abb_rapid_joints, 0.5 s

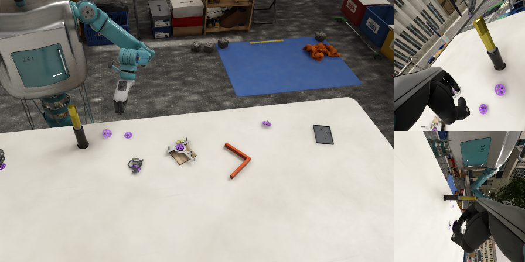R joints 82 23 -42 29 106 -101 -145, 628 -207 946, 40 56 -73, -73 68 11, 0, tips 18 38 107, 19 52 108, 7 44 67. L joints 33 43 -12 120 57 -87 0, 483 253 912, 0 0 -100, -82 58 0, 9, tips 18 -30 106, 18 -65 108, 6 -43 74. Torso joints 260. Base. Camera 1528 54 1876, -61 32 -72, 43 90 4
T_ROB_R: MoveAbsJ [81.8,23.3,-42.0,28.6,106.0,-101.1,-145.1], vmax, fine, tool0;
T_ROB_R: g_MoveTo 0.0;
T_ROB_R: Set_thumb [18.2,38.4,107.1];
T_ROB_R: Set_index [19.0,51.7,108.1];
T_ROB_R: Set_middle [6.6,44.5,66.7];
T_ROB_L: MoveAbsJ [33.5,43.2,-12.3,119.8,57.2,-86.7,0.1], vmax, fine, tool0;
T_ROB_L: g_MoveTo 9.2;
T_ROB_L: Set_thumb [17.6,-29.8,106.0];
T_ROB_L: Set_index [17.6,-64.7,107.9];
T_ROB_L: Set_middle [6.2,-43.3,74.0];
Set_torso [260.2];
Set_base [0.0,0.0,0.0];

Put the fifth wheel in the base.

T_ROB_R: MoveAbsJ [81.8,23.3,-42.1,28.5,106.0,-101.1,-145.1], vmax, fine, tool0;
T_ROB_R: Set_thumb [18.5,41.4,105.6];
T_ROB_R: Set_index [19.5,47.8,105.3];
T_ROB_R: Set_middle [6.6,44.6,66.7];
T_ROB_L: MoveAbsJ [33.4,43.2,-12.2,119.7,57.3,-86.6,-0.1], vmax, fine, tool0;
T_ROB_L: g_MoveTo 8.8;
T_ROB_L: Set_thumb [17.5,-29.7,106.0];
T_ROB_L: Set_index [18.0,-64.5,107.1];
T_ROB_L: Set_middle [6.1,-43.0,74.1];
Set_base [4.7,17.2,0.0];
